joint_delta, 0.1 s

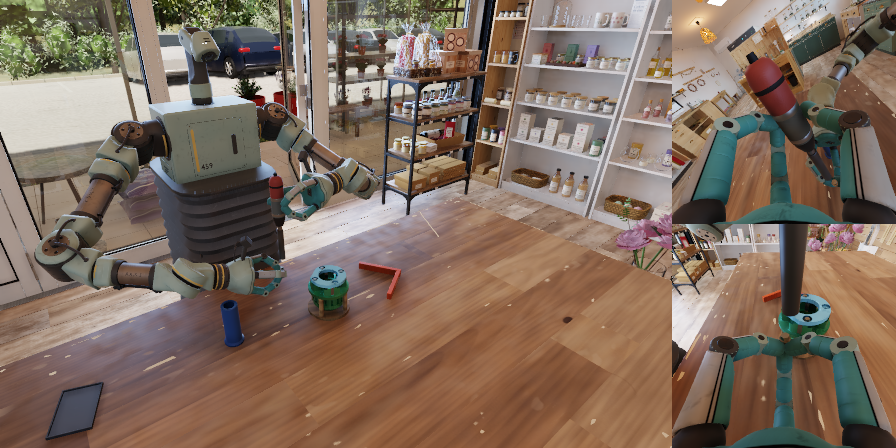R joints 54 43 -73 98 -60 39 -144, 490 -16 884, 8 95 -30, 85 -22 -47, 0, tips 0 -8 132, 7 5 133, -5 3 131. L joints 49 35 -42 111 -85 45 -139, 500 -11 1079, 18 -98 -3, -98 -18 1, 21, tips 0 29 147, 6 -12 139, -5 -12 139. Torso joints 333. Base. Camera 1256 -400 1460, -72 52 -46, 59 81 -1

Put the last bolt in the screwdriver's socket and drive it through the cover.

Rt501507496i486492488m510493491 L494500499502499497498484t500473488i486516486m511510493 B500500500
